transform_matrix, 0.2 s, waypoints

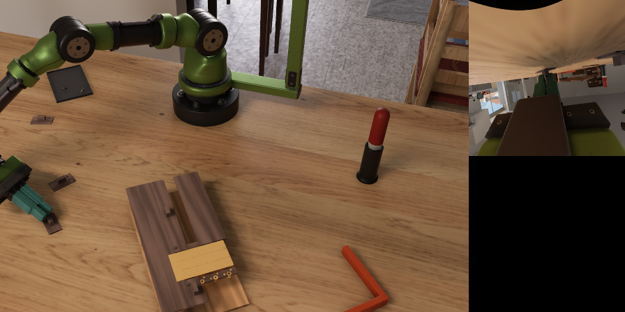R 465 -188 27, 15 85 -50, -98 18 0, 6. Camera 1050 395 856, -70 -21 -68, -29 96 1
matrix: -0.091 -0.984 0.152 0.465 -0.491 0.177 0.853 -0.188 -0.866 0.003 -0.500 0.027; gripper: 0.006

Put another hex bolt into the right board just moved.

matrix: -0.091 -0.984 0.152 0.465 -0.492 0.178 0.852 -0.188 -0.866 0.003 -0.500 0.024; gripper: 0.000
